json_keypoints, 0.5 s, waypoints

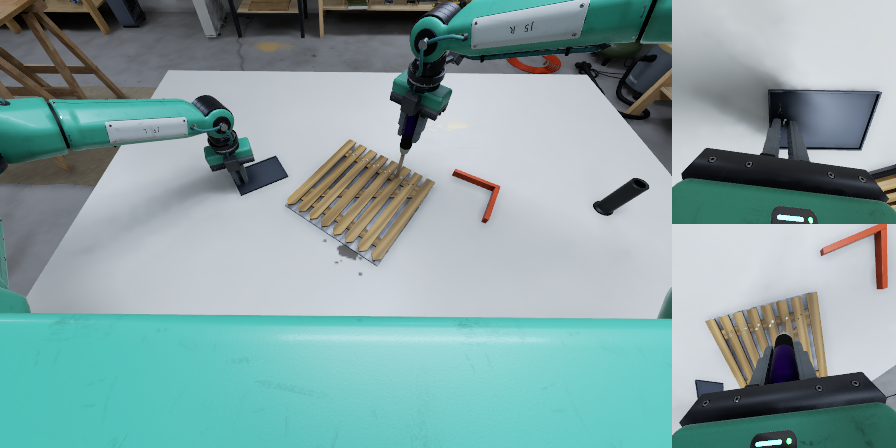R 635 -168 182, 0 -1 -100, -64 -77 1, 29. L 631 279 18, 0 0 -100, 35 -94 0, 11. Base. Camera 125 1 606, 52 0 -86, 1 -100 0
{"right": {"points": [634.8, -167.0, 301.6, 650.4, -149.3, 181.4, 618.8, -187.0, 181.8]}, "left": {"points": [630.5, 279.7, 138.3, 636.1, 264.8, 18.3, 625.2, 294.1, 18.2]}, "base": [0.0, 0.0, 0.000]}

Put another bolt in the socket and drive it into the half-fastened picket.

{"right": {"points": [634.3, -166.9, 302.6, 640.9, -160.2, 182.6, 628.1, -175.5, 182.7]}, "left": {"points": [628.1, 278.0, 133.5, 635.2, 263.7, 13.6, 620.8, 291.5, 13.5]}}
